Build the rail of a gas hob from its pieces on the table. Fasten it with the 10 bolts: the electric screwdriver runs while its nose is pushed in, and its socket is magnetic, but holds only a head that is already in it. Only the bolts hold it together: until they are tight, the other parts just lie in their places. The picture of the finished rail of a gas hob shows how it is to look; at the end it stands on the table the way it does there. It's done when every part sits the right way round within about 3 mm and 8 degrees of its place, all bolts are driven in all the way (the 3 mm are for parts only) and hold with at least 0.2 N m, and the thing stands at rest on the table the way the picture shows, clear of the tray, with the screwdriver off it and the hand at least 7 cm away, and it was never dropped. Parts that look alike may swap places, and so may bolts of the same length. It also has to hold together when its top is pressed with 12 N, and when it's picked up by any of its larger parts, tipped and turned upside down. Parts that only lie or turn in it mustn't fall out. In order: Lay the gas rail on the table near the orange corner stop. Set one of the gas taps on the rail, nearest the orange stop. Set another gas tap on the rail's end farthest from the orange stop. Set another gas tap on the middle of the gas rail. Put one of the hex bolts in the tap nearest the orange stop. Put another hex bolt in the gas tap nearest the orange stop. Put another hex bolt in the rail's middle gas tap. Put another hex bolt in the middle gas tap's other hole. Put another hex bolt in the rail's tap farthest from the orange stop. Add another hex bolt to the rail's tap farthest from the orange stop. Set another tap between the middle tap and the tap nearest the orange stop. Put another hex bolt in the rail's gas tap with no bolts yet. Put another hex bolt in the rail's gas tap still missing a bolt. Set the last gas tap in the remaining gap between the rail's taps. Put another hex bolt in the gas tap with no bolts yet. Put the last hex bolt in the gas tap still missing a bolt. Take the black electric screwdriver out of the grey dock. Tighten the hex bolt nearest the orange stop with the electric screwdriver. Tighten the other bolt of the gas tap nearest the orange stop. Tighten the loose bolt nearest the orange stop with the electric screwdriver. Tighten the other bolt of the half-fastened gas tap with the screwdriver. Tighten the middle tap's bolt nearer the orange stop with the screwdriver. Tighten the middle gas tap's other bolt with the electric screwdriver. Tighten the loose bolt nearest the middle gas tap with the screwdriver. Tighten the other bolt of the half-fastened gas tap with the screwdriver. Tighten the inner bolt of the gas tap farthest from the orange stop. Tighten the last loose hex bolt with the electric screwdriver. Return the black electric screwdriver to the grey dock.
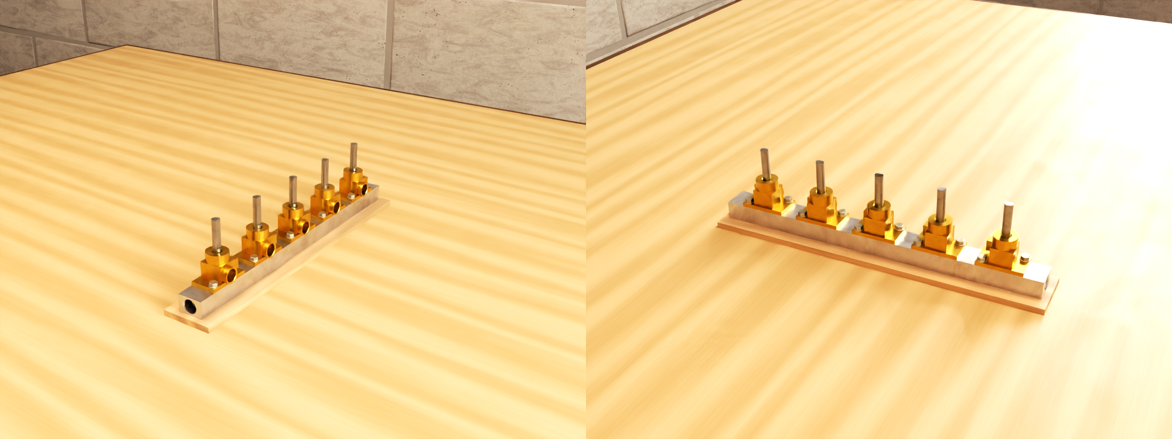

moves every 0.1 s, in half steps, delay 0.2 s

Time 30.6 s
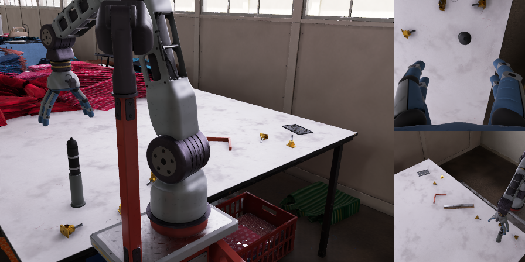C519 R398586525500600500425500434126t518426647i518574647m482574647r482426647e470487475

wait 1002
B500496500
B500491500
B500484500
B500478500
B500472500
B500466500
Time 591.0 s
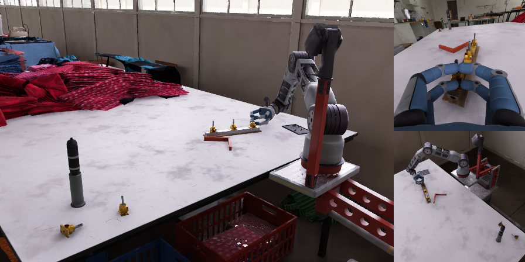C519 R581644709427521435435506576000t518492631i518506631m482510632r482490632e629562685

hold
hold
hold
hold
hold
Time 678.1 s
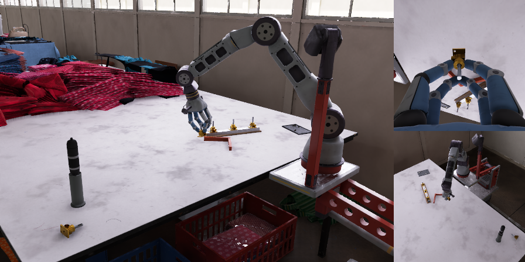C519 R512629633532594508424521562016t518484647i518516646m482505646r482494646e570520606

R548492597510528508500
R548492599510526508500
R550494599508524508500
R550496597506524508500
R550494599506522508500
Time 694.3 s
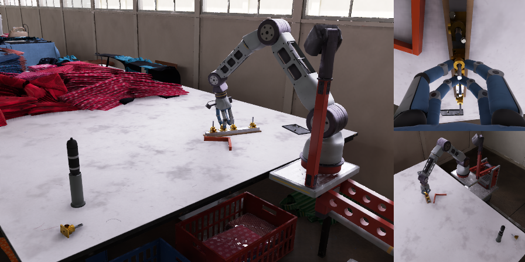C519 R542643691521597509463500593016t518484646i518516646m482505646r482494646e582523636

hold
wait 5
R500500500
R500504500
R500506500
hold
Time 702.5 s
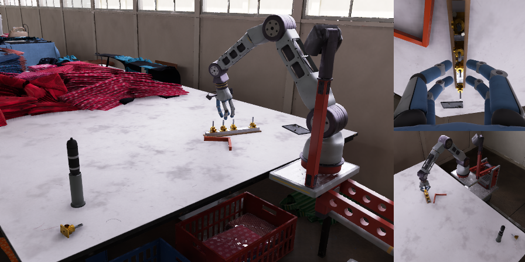C519 R542631691521597509463499593026t518479646i518521646m482520646r482479646e587519632

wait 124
Rt500498501i500502501m500503501r500498501
Rt500486505i500514504m500514504r500486504
Rt500468506i500532505m500533505r500468505
Rt500459501i500541501m500544501r500456501
Rt500460496i500541497m500541497r500459497
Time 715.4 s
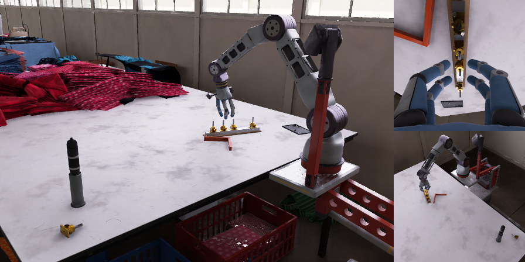C519 R542630691521597509463500593040t518471649i518528649m482527649r482472649e587519631

Rt500476495i500526495m500526495r500474495
hold
Rt500497498
Rt500499499i500502499
hold
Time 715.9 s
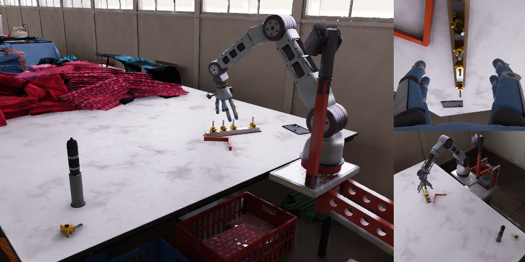C519 R542630691521597509463500593126t518427647i518573647m482573647r482427647e587519631

hold
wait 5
R510500502502504500500t500505500i500496500m500497500r500503500
R528502507502512502500t500508500i500493500m500493500r500507500
R550502513504522504500t500511500i500490500m500490500r500510500
R566502516504532506500t500511500i500490500m500489500r500511500
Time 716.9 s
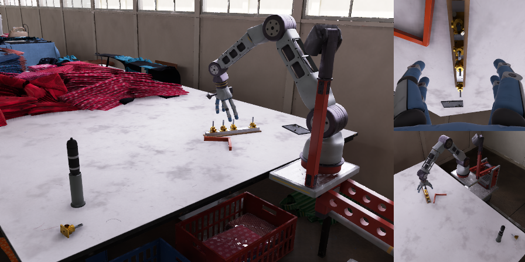C519 R542631691521597509464499593126t518427646i518573647m482573647r482427647e587519631

R583502520506546510500t500508500i500489500m500489500r500511500
R597502528506560514500t500506500i500489500m500489500r500511500
R603500532506572516500t500504500i500489500m500489500r500511500
R603502534504578516500t500505500i500489500m500489500r500511500
R605502531504582516500t500506500i500489498m500489498r500511498
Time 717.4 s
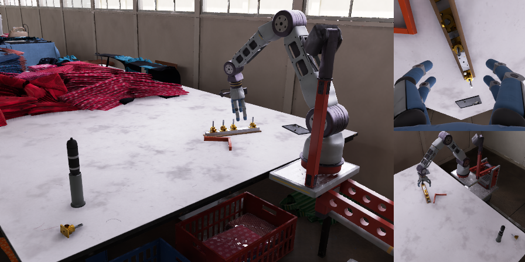C519 R561631696516598507500493600099t518442647i518557647m482557647r482443647e598514632

R607502529502584514500t500508500i500489494m500489494r500511494
R607502527502586512500t500508500i500489489m500489489r500511489
R607502527500588510500t500509498i500489487m500489487r500511487
R607500525500586508500t500509494i500490489m500490489r500510489
R607504521502584504500t500509491i500490494m500490494r500510494
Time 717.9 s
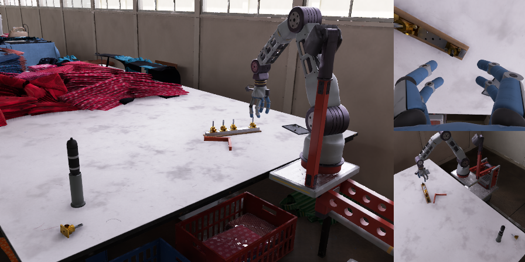C519 R589632705505600502570495571072t518452647i518539641m482539642r482461642e614511635

R607504519502584500500t500509488i500489497m500490497r500510497
R607504519502582498500t500509489i500490499m500490499r500510499
R606506517502578498500t500509493i500490500m500490500r500510500
R606510515502576498500t500508497i500495500m500493500r500507500
R594528512502572498500t500507499i500495500m500495500r500505500
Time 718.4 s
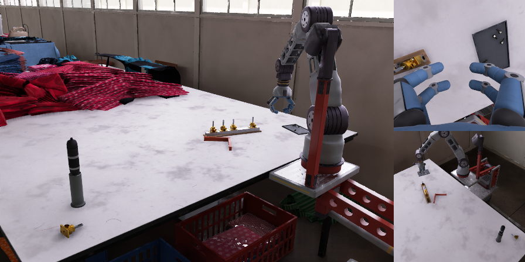C519 R618633711501600501600499500041t518467634i518524631m482524631r482476631e627510637

R574556508504564498500t500506500i500495500m500495500r500505500
R548572505502554498500t500506500
R524572501502542500500t500506500
R506558498502528500500t500506500
R500542498502516498500t500505500
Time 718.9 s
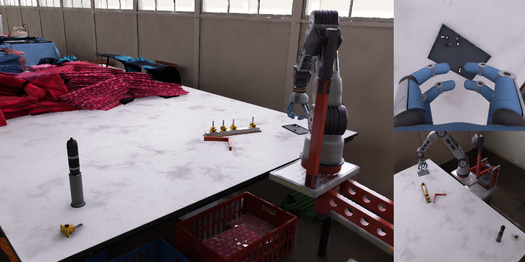C519 R640643714503600502581499441022t518477631i518515631m482515631r482485631e636514645

R500526500500508498500t500502500
R500516500t500502499i500496498m500496498r500504498
R500510500t500503497i500493496m500493496r500507496
Rt500502500i500501500m500501500r500499500
R500504500i500503501m500503501r500497501
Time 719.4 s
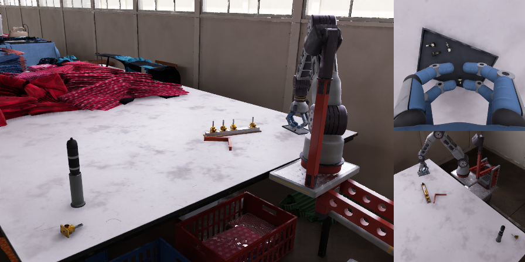C519 R641654713503600502571499429014t518484631i518514631m482514631r482486631e636519651

hold
hold
hold
hold
hold
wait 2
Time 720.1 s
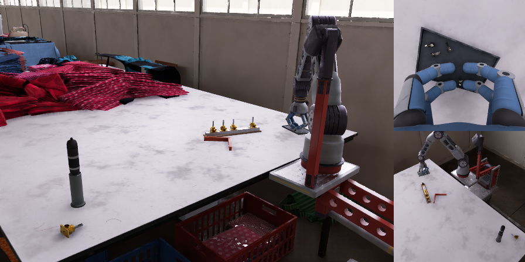C519 R641655713503600502571499429013t518486631i518514630m482514630r482486630e636519652

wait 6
R500504500
R500510498
R500512498
R500510498
R500506500
hold
hold
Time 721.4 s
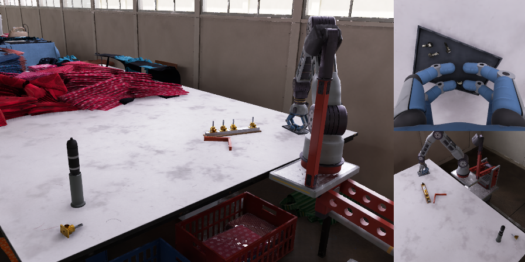C519 R641657713503600502571499430013t518486631i518514630m482514630r482486630e636520653

hold
hold
hold
hold
hold
hold
R502502500
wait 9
Rt500501500
Rt500505500i500497500m500497500r500503500
Rt500506500i500496500m500495500r500505500
Ri500496500
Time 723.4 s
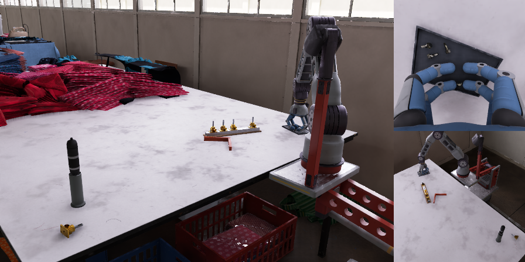C519 R642657713503600502571499430012t518486631i518514630m482514630r482486630e637520653

Rt500504500i500496500m500495500r500505500
Rt500503500i500496500m500495500r500505500
Rt500503500i500496500m500501500r500499500
R500496500t500503500i500495500m500500499r500500499
R500490500t500500499i500499499m500497498r500503498
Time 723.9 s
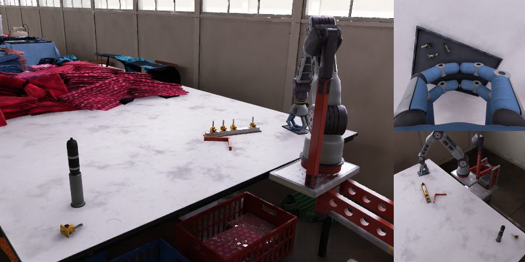C519 R642657713503600502571499430000t518493631i518508630m482510632r482490632e637520653

R500482500t500500499i500499499m500496499r500504499
R500478500r500505499
R500482500t500501499
R500492500m500496498
hold
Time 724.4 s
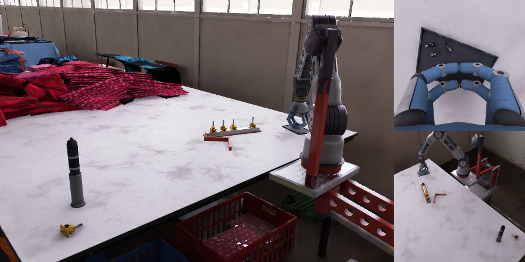C519 R642653713503600502571499429000t518493630i518507630m482510632r482490632e636519651

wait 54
R500498500
R500484500500494500500
R498468502500486500500
R492456504498478500500
R482454504498474500500
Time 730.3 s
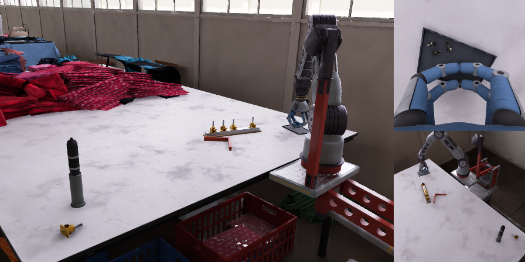C519 R642652713503600502572499431000t518494630i518507630m482510632r482491632e636518650

R466458501498468500500
R452466497498464500500
R442478497498462500500
R438486500500462500500
R438492498498462502500
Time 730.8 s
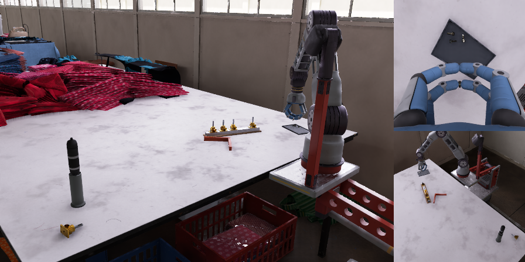C519 R635641713503600501588498452000t518494630i518507630m482510632r482491632e633513643

R442494495498462502500
R444496495498462500500
R442496495500462500500
R444496495500462502500
R446496493498462502500
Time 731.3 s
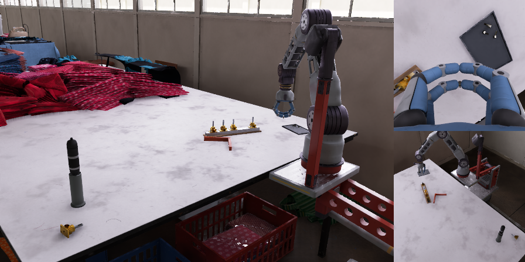C519 R619638712503600501599497486000t518494630i518507630m482510632r482491632e626513642

R448496493498464502500
R448498493498464502500
R450498491500462502500
R452498491500462502500
R452496491498462504500
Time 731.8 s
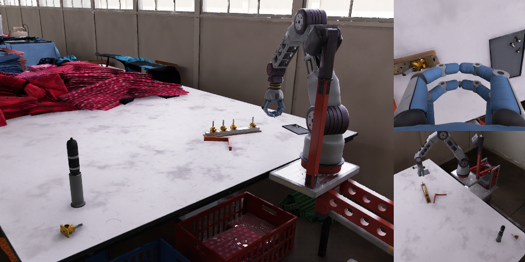C519 R604637711502600501598498520000t518494630i518507630m482510632r482491632e620513641

R452496491496462506500
R454494489494464510500
R458496489492466512500
R460496489492466516500
R460496491492466518500
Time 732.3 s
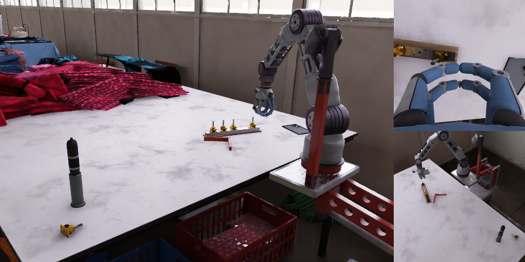C519 R591636708497600498585503553000t518494630i518507630m482510632r482491632e616513640

R462494491492468520500
R464494491493470522500
R466492491493470522500
R466494491493472524500
R468494491493472526500
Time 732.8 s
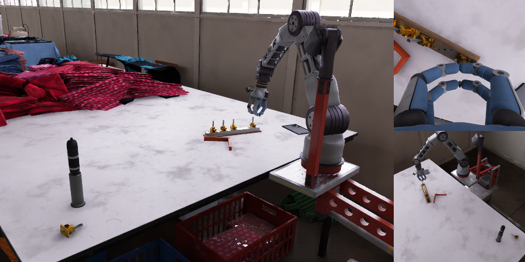C519 R580635705483598488563520575000t518494630i518507630m482510632r482491632e615515642

R470492491495474526500
R470492491495474528500
R472492491495474530500
R474494493495476530500
R474492493497478530500
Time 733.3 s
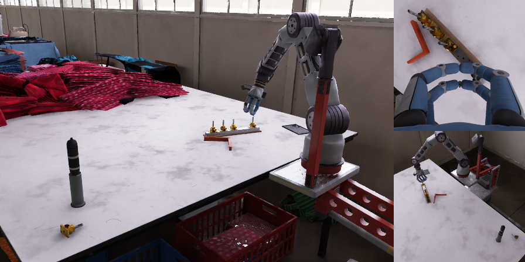C519 R571632702465591476535536587000t518494630i518507630m482510632r482491632e615517646

R474492493497478532500
R474492493497480532500
R476492493499480532500
R478492493499482534500
R478492495499482534500
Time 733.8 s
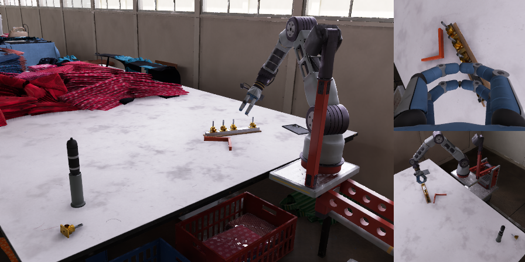C519 R563630699448577464504545589000t518494630i518507630m482510632r482491632e615521652

R476492495499484534500
R476492493501484536500
R476492493501486536500
R476492493501486536500
R476494493503488536500
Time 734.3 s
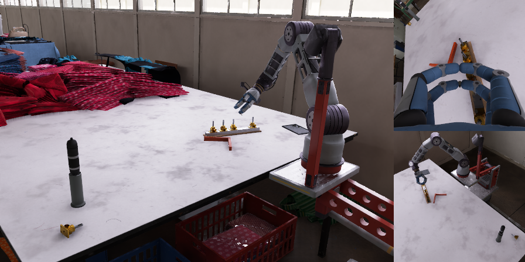C519 R556627697433558454476541588000t518494630i518507630m482510632r482491632e615527659

R474494493505488538500
R472494493505490538500
R468498491505490536500
R464504489507492536500
R464520489511492536500
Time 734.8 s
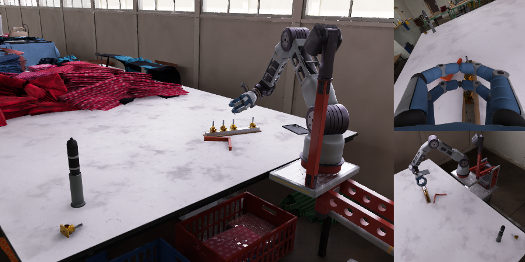C519 R549625695423535447454526585000t518494630i518507630m482510632r482491632e613534665

R468536491513494532500
R480554492511496522500
R492560494506498510500
R498552498
R500536500
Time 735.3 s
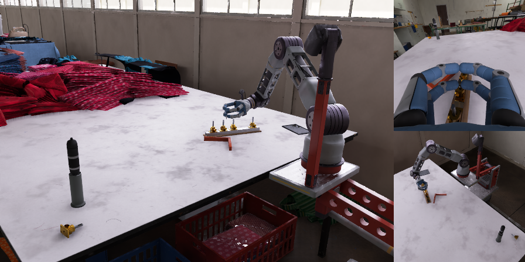C519 R541631692419518444444503582000t518494630i518507630m482510632r482491632e608545673

R500522500
R500512500
R500508500
R500506500
hold
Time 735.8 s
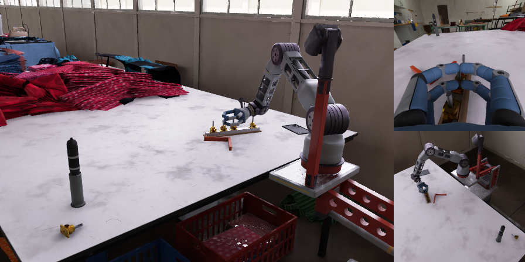C519 R540640692419517444443502582000t518494630i518507630m482510632r482491632e606551676

hold
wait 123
R500504502
R500508506
R500510506
R500506502
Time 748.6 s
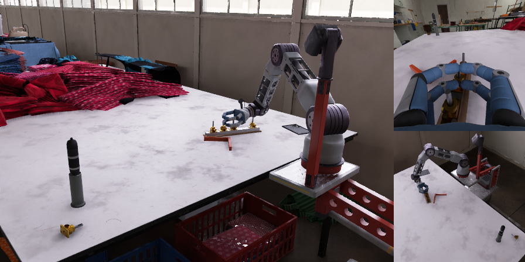C519 R540641692419518444443502582000t518494630i518507630m482510632r482491632e606552677

R500504500
R500504500
R500504500
hold
hold
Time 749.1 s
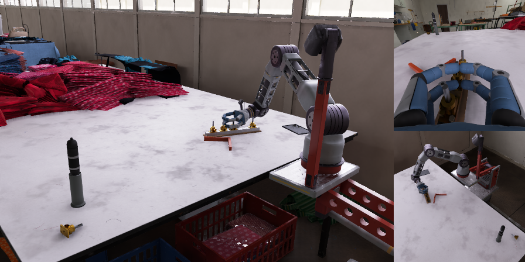C519 R540643693419517444443502582000t518494630i518507630m482510632r482491632e606554678

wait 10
R500500500502500502500
hold
hold
hold
hold
hold
hold
hold
hold
hold
R500502500
R500504500
R500506500
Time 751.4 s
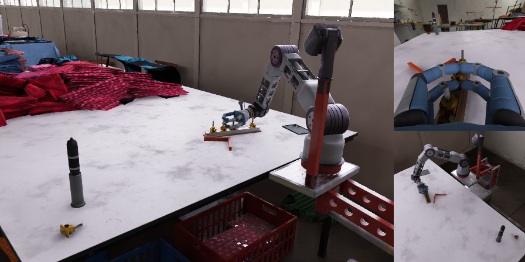C519 R540643693419517444443501582000t518494630i518507630m482510632r482491632e606554678

hold
hold
R500502500
hold
hold
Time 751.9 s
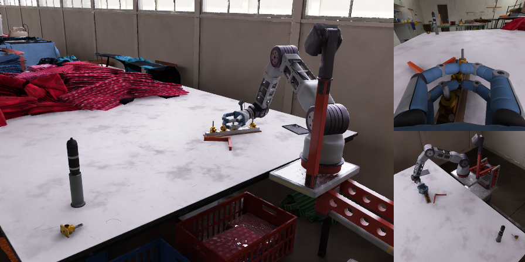C519 R540644693419517444443501582000t518494630i518507630m482510632r482491632e606554678

hold
hold
hold
hold
hold
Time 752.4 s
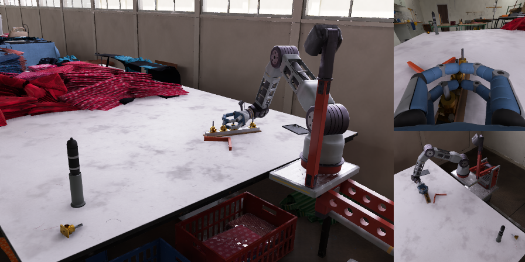C519 R540644693419517444443501582000t518494630i518507630m482510632r482491632e606554678

hold
hold
R500496500
R500490500
R500488500
R500488500
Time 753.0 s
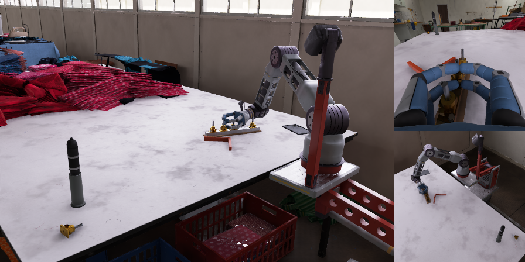C519 R540644693419517444443501582000t518494630i518507630m482510632r482491632e606554678

hold
hold
hold
hold
hold
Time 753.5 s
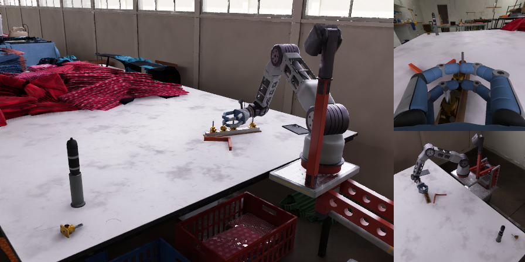C519 R540642693419517444443501582000t518494630i518507630m482510632r482491632e606553677

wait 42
R498500500502500498500
R498504498510504492500
R498508498516506486500
hold
R500506500504502496500
R500508500
hold
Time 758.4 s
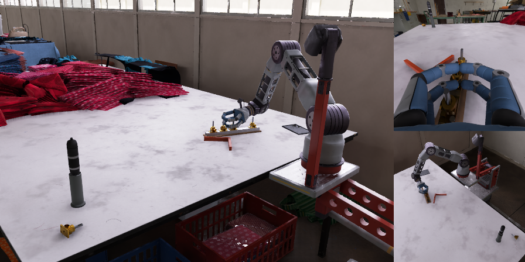C519 R540643693419527448446498584000t518494630i518507630m482510632r482491632e606548674

hold
hold
R500502500
hold
hold
hold
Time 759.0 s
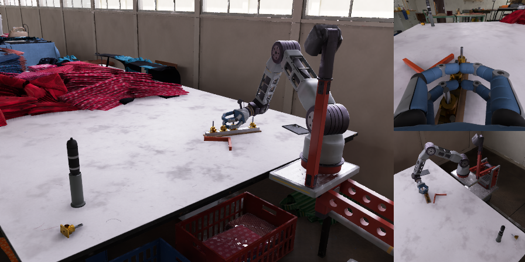C519 R540644693419527448446498584000t518494630i518507630m482510632r482491632e606549675

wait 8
R500500500502500498500
hold
hold
hold
hold
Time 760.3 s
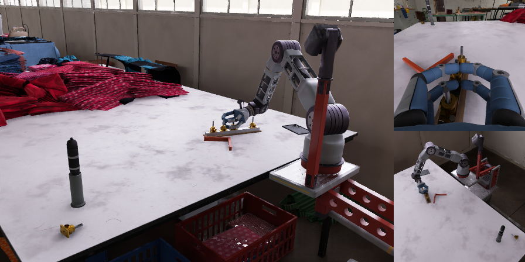C519 R540644693419529449446498584000t518494630i518507630m482510632r482491632e606548674

hold
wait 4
R500502500
R500504500
R500504500
hold
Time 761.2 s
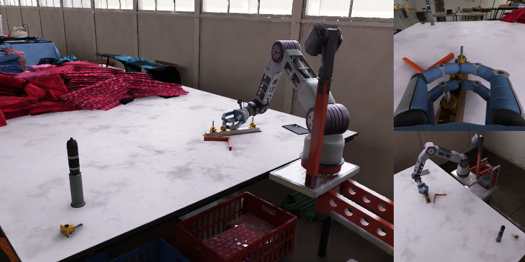C519 R540644693419528449446498584000t518494630i518507630m482510632r482491632e606548674

hold
hold
hold
hold
hold
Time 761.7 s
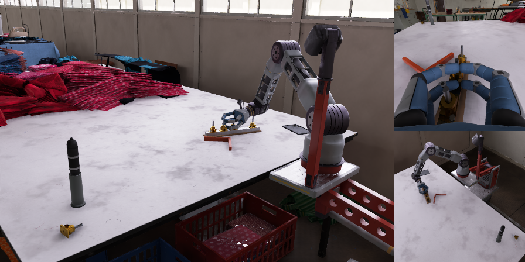C519 R540645693419528449446498584000t518494630i518507630m482510632r482491632e606549675

hold
hold
hold
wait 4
R500494500
R500490500
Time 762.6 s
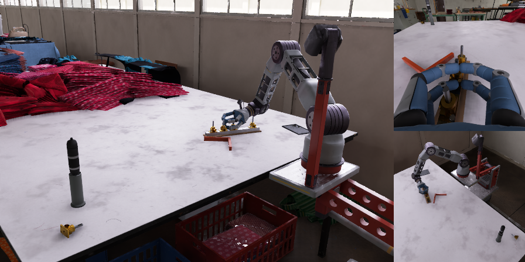C519 R540645693419528449446498584000t518494630i518507630m482510632r482491632e606549675

R500488500
R500490500
hold
hold
hold
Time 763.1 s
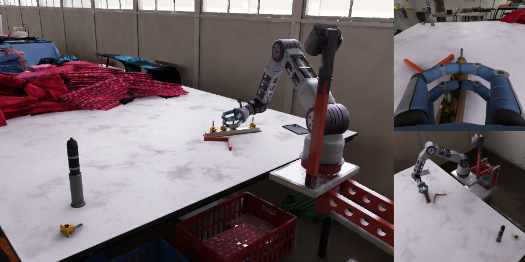C519 R540642693419529449446498584000t518494630i518507630m482510632r482491632e607547674

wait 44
R500502498
R500506498
R502508498
R502508500
R500506500
R500504500
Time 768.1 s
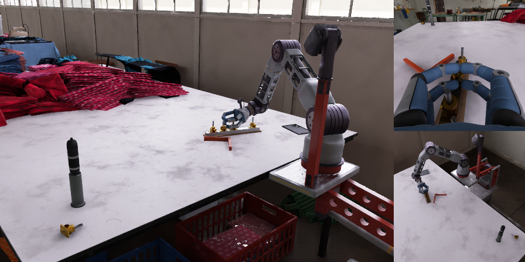C519 R540644692419528449446498584000t518494630i518507630m482510632r482491632e606547674

R500502500
R500502500
hold
hold
hold
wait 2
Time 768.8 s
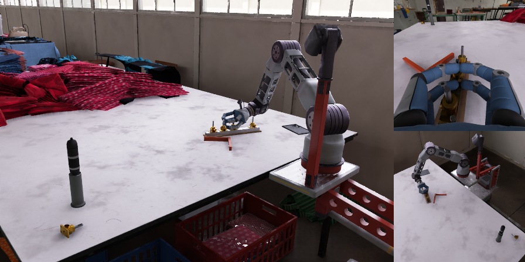C519 R540644692419528449446498584000t518494630i518507630m482510632r482491632e606548674

hold
hold
hold
hold
hold
hold
hold
R500502500502500498500
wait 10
R500504500
hold
hold
